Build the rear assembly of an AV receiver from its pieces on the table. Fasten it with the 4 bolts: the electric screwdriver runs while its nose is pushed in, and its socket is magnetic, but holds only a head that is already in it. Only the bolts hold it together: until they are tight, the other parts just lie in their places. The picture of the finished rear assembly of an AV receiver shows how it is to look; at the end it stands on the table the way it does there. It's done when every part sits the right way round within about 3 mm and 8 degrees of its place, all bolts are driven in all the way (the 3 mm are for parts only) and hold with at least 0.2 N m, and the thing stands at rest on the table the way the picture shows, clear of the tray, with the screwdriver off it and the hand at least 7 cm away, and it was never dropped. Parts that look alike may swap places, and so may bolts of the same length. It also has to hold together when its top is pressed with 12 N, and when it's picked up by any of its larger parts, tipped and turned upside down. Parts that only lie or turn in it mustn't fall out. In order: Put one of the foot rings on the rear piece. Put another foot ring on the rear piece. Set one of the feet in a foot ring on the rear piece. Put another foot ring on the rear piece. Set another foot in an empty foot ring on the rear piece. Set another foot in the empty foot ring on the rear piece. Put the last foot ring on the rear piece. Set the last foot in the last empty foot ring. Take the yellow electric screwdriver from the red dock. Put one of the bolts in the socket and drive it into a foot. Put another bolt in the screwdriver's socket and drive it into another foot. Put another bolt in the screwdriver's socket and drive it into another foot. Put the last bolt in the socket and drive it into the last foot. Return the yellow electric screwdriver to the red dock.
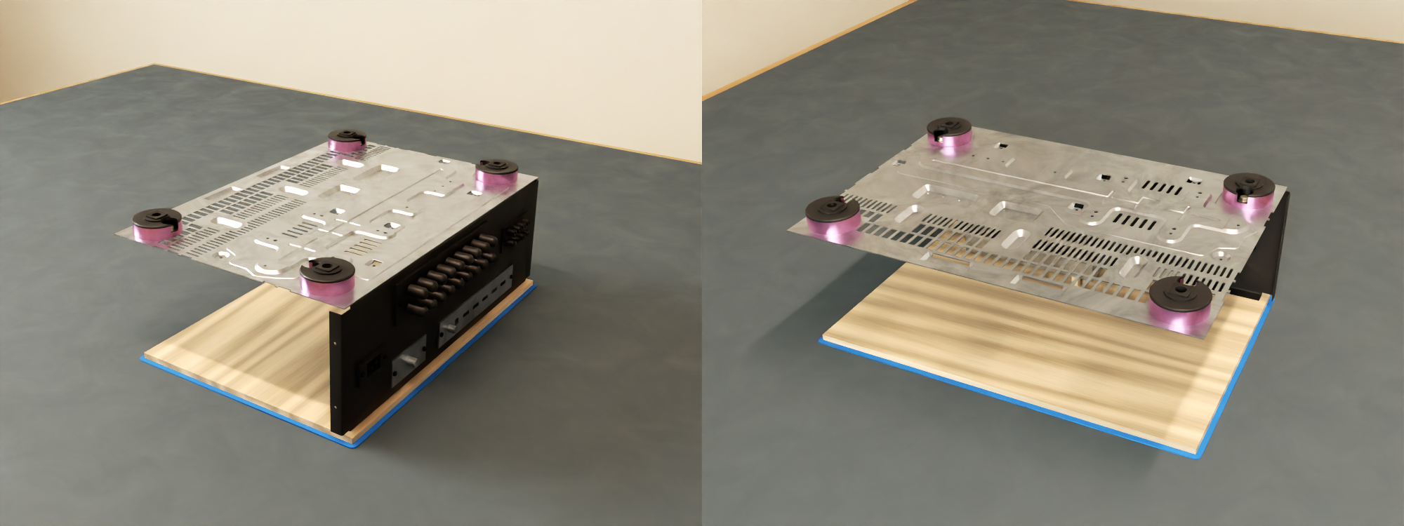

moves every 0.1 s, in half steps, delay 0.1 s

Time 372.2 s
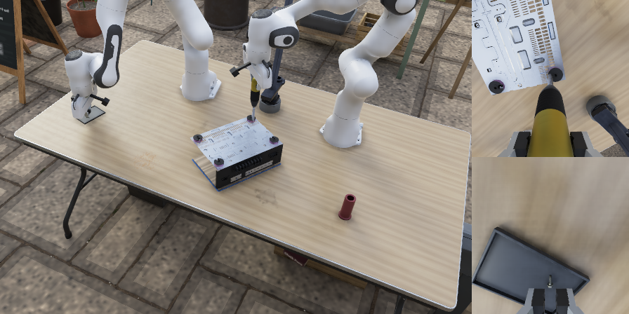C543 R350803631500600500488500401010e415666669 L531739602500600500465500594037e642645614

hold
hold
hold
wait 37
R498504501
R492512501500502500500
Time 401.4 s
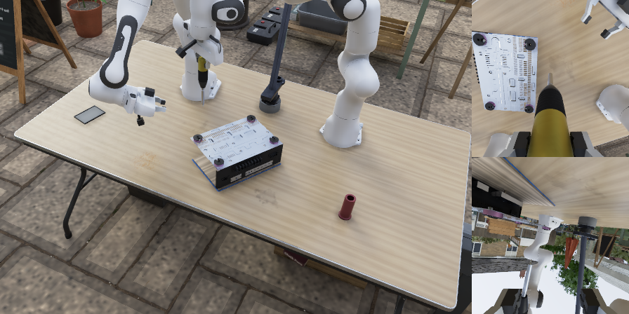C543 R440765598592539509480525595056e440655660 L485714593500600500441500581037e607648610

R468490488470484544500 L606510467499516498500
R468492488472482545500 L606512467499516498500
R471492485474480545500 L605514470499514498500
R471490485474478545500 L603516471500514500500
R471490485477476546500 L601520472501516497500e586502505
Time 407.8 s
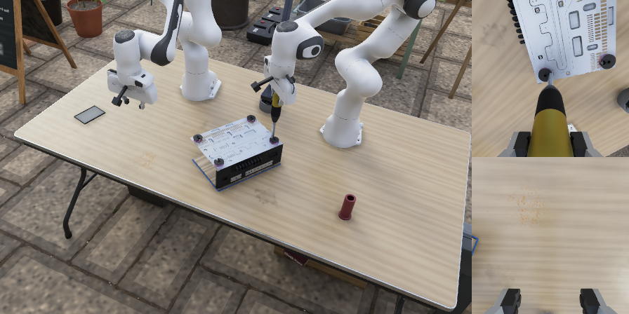C543 R414755584500600501409499542056e462646676 L549736574500600499466500594037e656649617

L497498499
L501498497
L501500497
hold
hold
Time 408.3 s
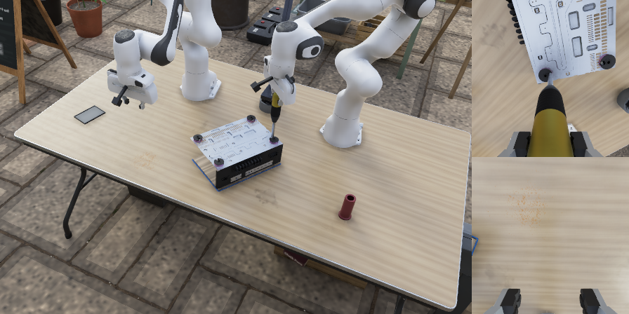C543 R414755584500600501409499542056e462646676 L549736574500600500466500594037e655649617

hold
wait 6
L498500501
L498502501
L500502500e500500491
L500500500
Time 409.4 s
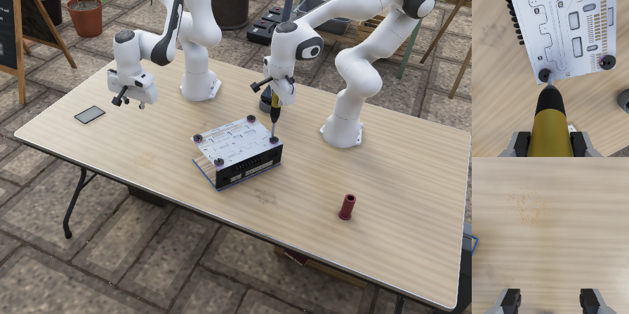C543 R414755584500600501409499542056e462646676 L549737574500600499466500594037e655648617

L500500500
L498500501
L497500499
hold
L501502497
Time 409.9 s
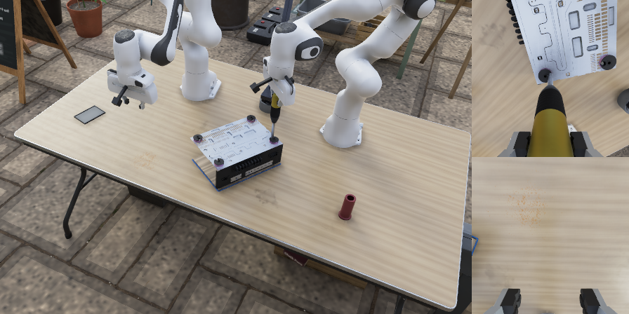C543 R414755584500600501409499542056e462646676 L548737574501600500466500594037e655648615

L504502498
hold
L503502501
L503502501
L502502504
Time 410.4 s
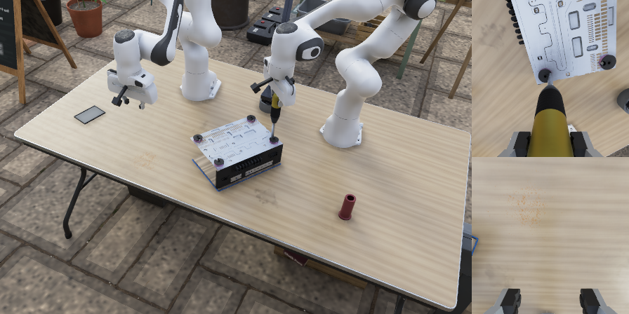C543 R414755584500600501409499542056e462646676 L549737574500600500466500594037e656649616

L500502504
hold
L498502501
L497502499
L497502497
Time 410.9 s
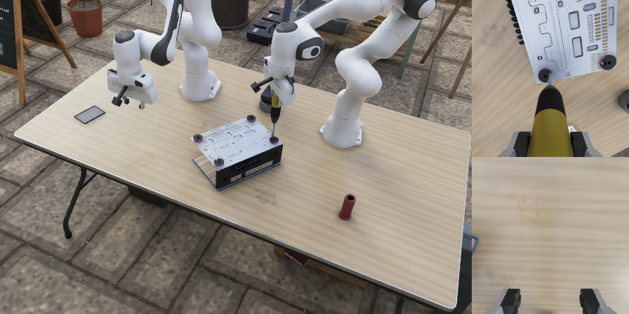C543 R414755584500600501409499542056e462646676 L549737575500600499466501594037e656649616

L498502496
L500502496
L503502497
L503502497
L503502497
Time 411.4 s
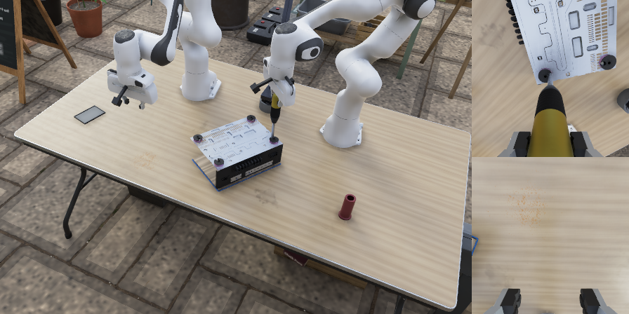C543 R414755584500600501409499542056e462646676 L549737574500600500466500594037e655649615

hold
hold
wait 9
L500502500
L499500503
L499502503
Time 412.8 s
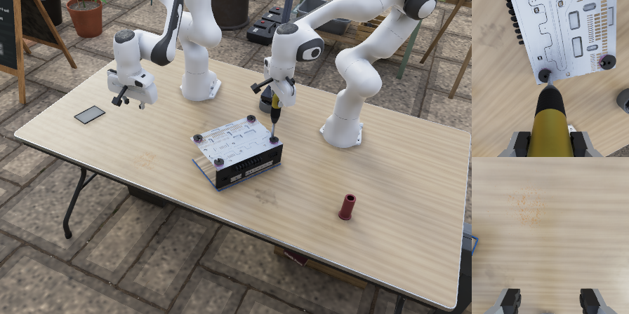C543 R414755584500600501409499542056e462646676 L549737574500600500466499594037e656649615

hold
L500504500
L500506500
hold
L500506500
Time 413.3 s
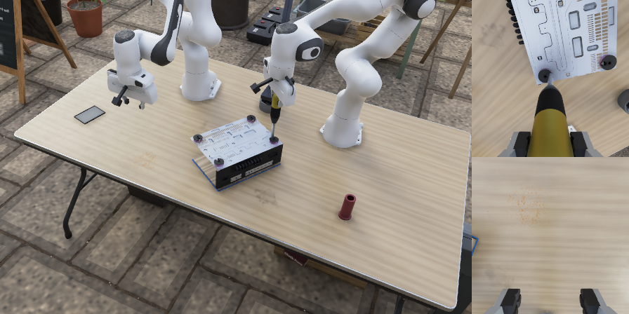C543 R414755584500600501409499542056e462646676 L549738574500600500466500594037e655649616

L500506500
hold
hold
hold
L502506499
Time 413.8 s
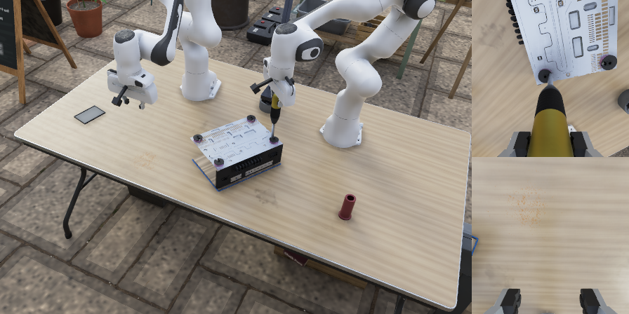C543 R414755584500600501409499542056e462646676 L549738574500600500466500594037e655648616

hold
hold
hold
hold
hold
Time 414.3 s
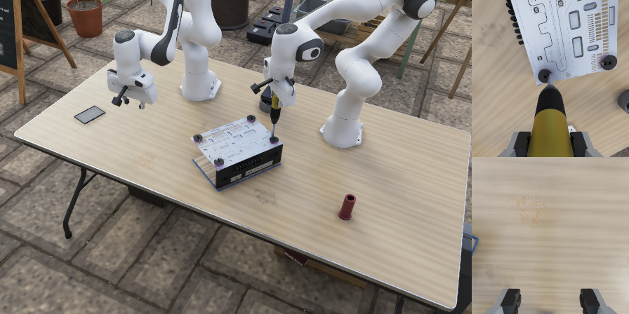C543 R414755584500600501409499542056e462646676 L549738574500600500466500594037e655648616

hold
hold
hold
hold
hold
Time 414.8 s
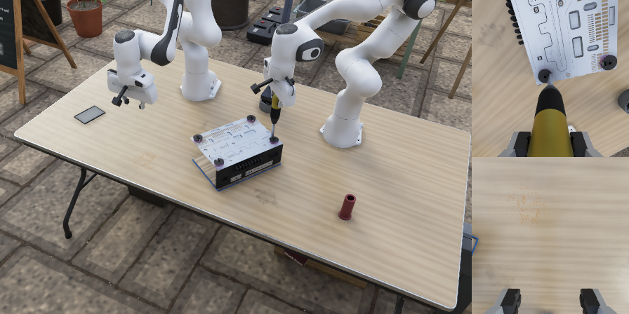C543 R414755584500600501409499542056e462646676 L549738574500600500466500594037e655648616

L500504500
hold
hold
hold
hold
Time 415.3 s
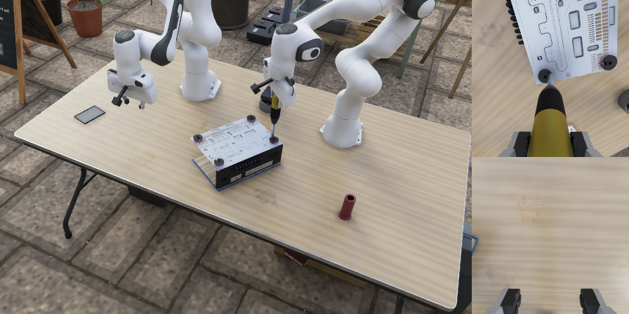C543 R414755584500600501409499542056e462646676 L549738574500600500466500594037e655648616

hold
hold
hold
hold
hold
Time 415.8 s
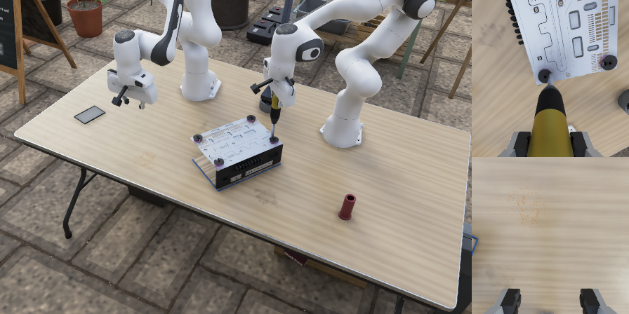C543 R414755584500600501409499542056e462646676 L549738574500600500466500594037e655648616

hold
L500504500
hold
L500506500
L500508500
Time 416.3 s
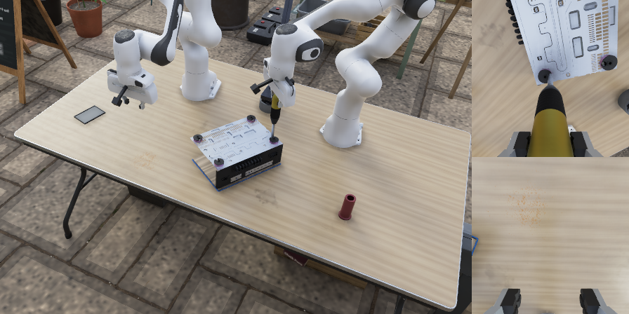C543 R414755584500600501409499542056e462646676 L549738574500600500466500594037e655648616

hold
hold
hold
hold
L500506500
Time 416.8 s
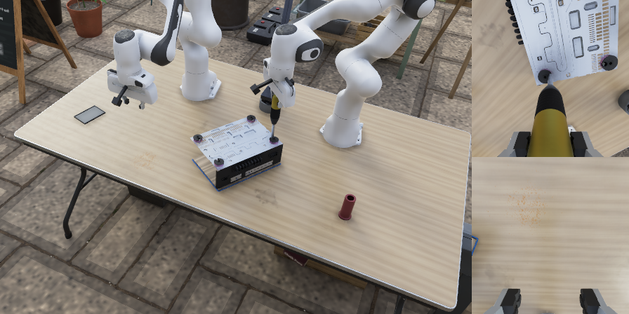C543 R414755584500600501409499542056e462646676 L549739574500600500466500594037e655648616

hold
hold
L499506498
hold
hold
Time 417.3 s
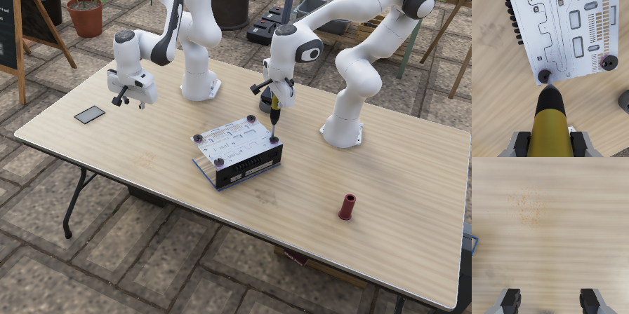C543 R414755584500600501409499542056e462646676 L549739574500600500466500594037e654648615

hold
L500506500
hold
L500506500
hold
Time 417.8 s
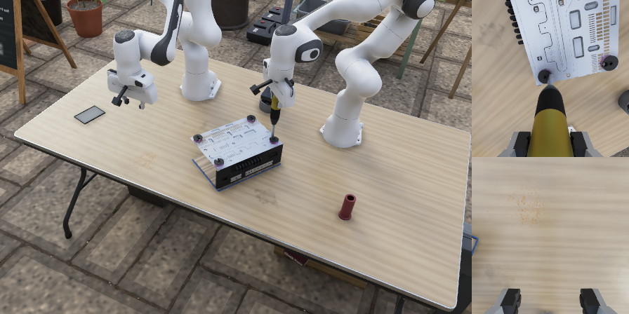C543 R414755584500600501409499542056e462646676 L549739574500600500466500594037e654648615

hold
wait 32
L500504500
L500490500
L503472497
L511462486500498500500
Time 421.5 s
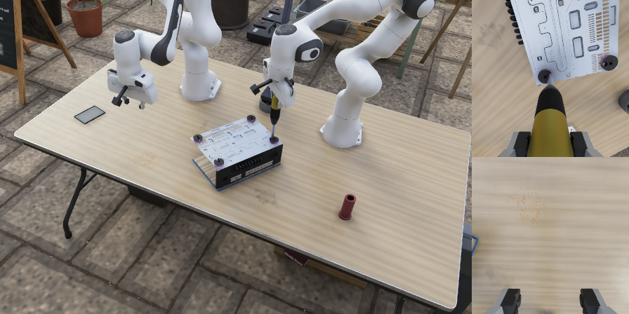C543 R414755584500600501409499542056e462646676 L549738574500600500466500594037e656649616

L525456473500494500500
L543462454499484498500
L557466437500472500500
L566474426500466500500
L568478421500464500500
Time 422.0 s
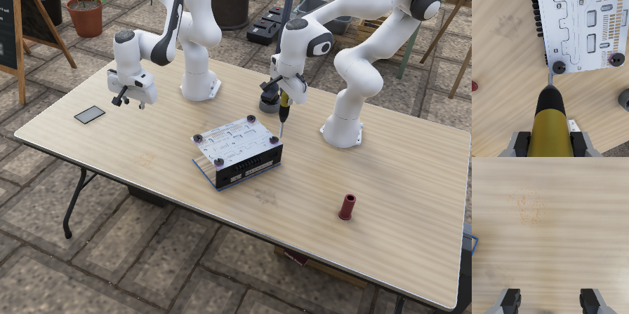C543 R414755584500600501409499542056e462646676 L557729565500600500455500589037e661651620

L569484420499464498500e507506516
L570490422499464498500
L569494425500464500500
L567496426498462501500
L567498424497462499500
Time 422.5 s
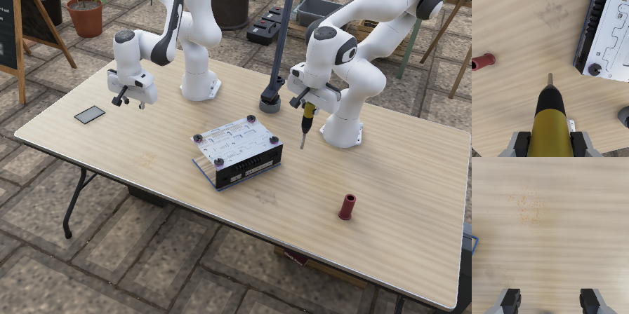C543 R414755584500600501409499542056e462646676 L577726543500600500426500567037e662652625

L568502423499464498500
L570502422499464498500
L569502425500464500500e478490486
L567504426500464500500
L567510424497464499500
